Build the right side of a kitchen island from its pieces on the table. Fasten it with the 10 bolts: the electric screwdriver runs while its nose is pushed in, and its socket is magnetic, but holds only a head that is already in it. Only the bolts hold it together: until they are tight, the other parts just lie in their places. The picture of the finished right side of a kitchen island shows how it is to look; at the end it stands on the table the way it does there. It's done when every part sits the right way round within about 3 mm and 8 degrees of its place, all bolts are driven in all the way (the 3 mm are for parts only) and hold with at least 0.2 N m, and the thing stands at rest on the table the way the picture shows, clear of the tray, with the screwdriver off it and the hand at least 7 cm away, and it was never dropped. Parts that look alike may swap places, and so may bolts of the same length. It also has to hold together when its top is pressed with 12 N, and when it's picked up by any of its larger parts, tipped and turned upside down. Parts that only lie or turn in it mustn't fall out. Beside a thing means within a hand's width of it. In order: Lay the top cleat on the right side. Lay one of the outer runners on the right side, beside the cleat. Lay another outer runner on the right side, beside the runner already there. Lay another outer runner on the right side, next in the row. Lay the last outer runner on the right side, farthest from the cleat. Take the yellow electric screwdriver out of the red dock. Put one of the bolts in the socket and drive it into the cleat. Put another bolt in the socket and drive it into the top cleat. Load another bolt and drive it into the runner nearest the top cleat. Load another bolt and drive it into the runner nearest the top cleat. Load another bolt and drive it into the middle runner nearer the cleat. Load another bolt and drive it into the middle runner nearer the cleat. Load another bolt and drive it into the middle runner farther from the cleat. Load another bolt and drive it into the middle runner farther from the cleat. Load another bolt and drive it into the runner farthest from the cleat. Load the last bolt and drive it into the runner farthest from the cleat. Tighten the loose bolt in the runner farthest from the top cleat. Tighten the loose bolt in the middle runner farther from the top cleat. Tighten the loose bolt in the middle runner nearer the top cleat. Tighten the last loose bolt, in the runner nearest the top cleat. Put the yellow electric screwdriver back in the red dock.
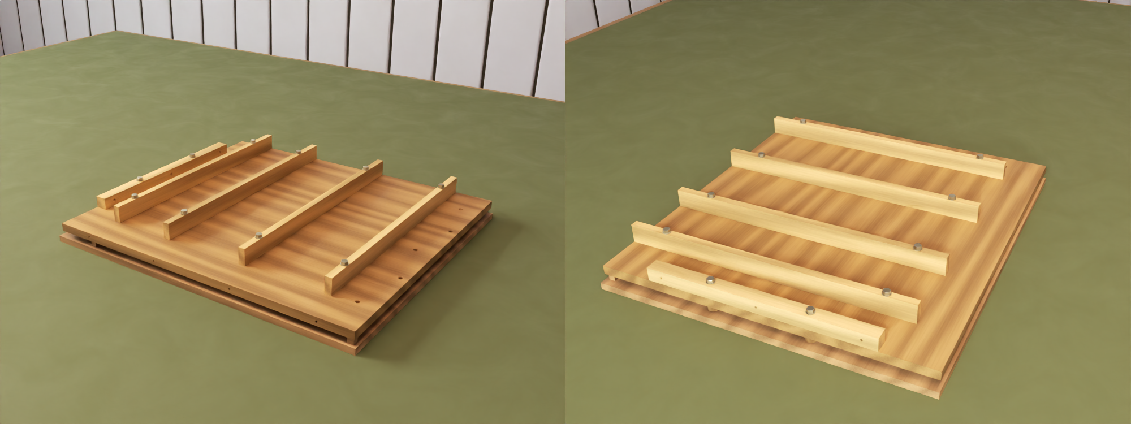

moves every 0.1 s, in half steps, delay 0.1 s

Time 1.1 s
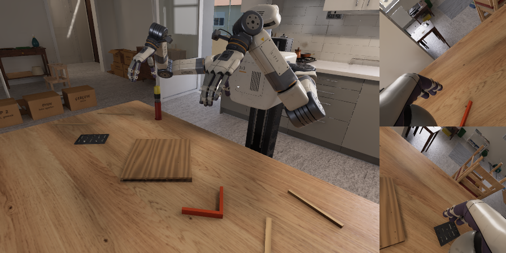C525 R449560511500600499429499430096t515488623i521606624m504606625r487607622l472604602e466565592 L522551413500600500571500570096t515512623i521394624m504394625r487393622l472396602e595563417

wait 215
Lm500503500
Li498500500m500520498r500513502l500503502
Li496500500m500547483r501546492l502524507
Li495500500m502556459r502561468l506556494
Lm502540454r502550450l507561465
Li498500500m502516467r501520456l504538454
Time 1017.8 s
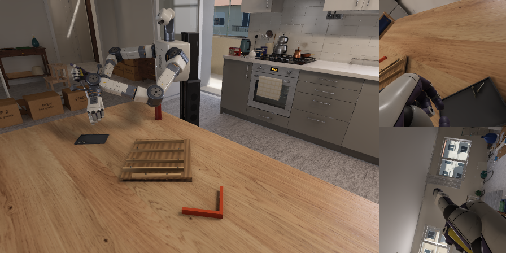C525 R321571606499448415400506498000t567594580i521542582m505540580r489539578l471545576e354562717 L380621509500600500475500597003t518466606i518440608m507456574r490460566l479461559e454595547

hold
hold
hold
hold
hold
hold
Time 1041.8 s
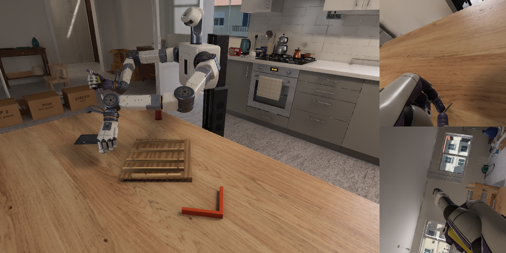C525 R366571560498448415400506498000t567594580i521542582m505540580r489539578l471545576e400563671 L413630454500600494500506600000t518461606i519445608m507455563r489457556l478458551e496582495

hold
hold
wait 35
L501500503500506500500
L500498509500516500500
L501500518503532499500
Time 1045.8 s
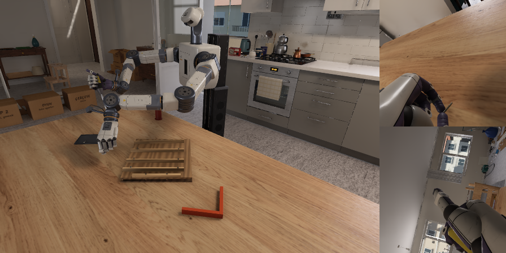C525 R366571560498448415400506498000t567594580i521542582m505540580r489539578l471545576e400563671 L413630454500600494504506600000t518461606i519445608m507455563r489457556l478458551e497582494

L501502527503546499500
L501504531504556500500
L502504534504558500500
L503504532504560500500
L501504531503560499500
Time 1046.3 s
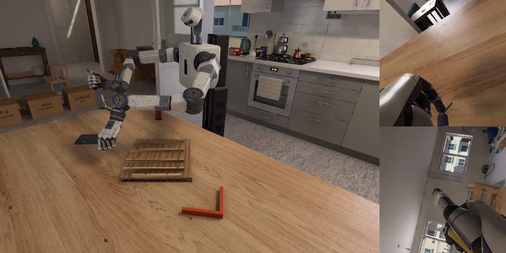C525 R366571560498448415400506498000t567594580i521542582m505540580r489539578l471545576e400563671 L413631462499600497546503589000t518461606i519445608m507455563r489457556l478458551e508582490

L501504531503562499500e540488485
L500504533503560499500
L500502533503560499500
L499504535503560499500
L500502533502560501500
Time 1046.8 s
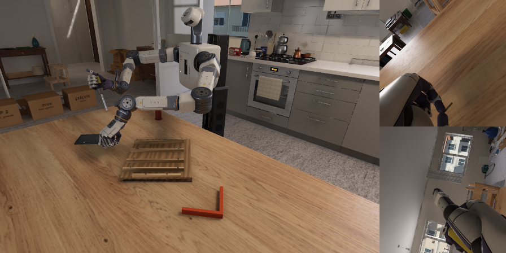C525 R366571560498448415400506498000t567594580i521542582m505540580r489539578l471545576e400562671 L413631469500600499584501555000t517461606i519445608m507455563r489457556l478458551e516580488

L500504533502560501500
L500504533502560501500
L499504535502560501500
L499504535500560500500
L500504533500560500500
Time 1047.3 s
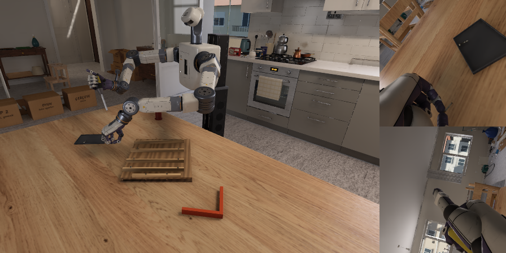C525 R366571560498448415400506498000t567594580i521542582m505540580r489539578l471545576e400563671 L413633478499600500600501509000t517461606i519445608m507455563r489457556l478458551e518580487

L500504533500562500500
L500504533500562500500
L499504535500562500500
L499504535500560500500e468504507
L500504533500560500500
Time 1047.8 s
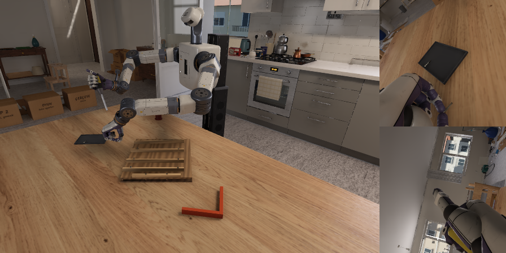C525 R366571560498448415400506498000t567594580i521542582m505540580r489539578l471545576e400563671 L412634486500600500591500459000t517461606i519445608m507455563r489457556l478458551e513582489

L500504533500560500500
L502506534500560500500
L499504535500562500500
L499506535500560500500
L499504535501560498500
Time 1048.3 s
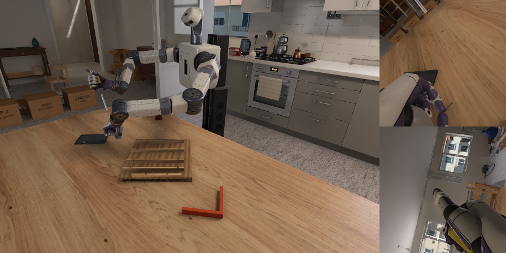C525 R366571560498448415400506498000t567594580i521542582m505540580r489539578l471545576e400563671 L412635494499600500560501420000t517461606i519445608m507455563r489457556l478458551e503583493

L500504533501560498500
L498502532500562500500
L498504532500560500500
L500504533498560499500
L500506533498560499500e444486531
